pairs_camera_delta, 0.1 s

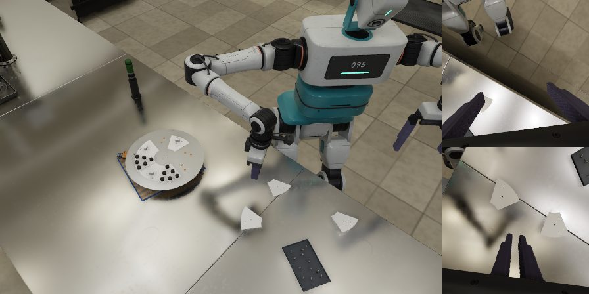R 121 92 1109, 0 65 76, -32 72 -61, 14. L 622 1 995, -2 65 76, 100 6 -3, 128. Base. Camera 1025, 1 -65 -76

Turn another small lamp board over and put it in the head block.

R: position x=-1 y=+0 z=+0 rotation rx=+0.1 ry=-0.1 rz=+0.1 | L: position x=-1 y=+0 z=+0 rotation rx=-0.1 ry=+0.0 rz=+0.1 | base forward=+0 left=+0 turn_left=-7.3
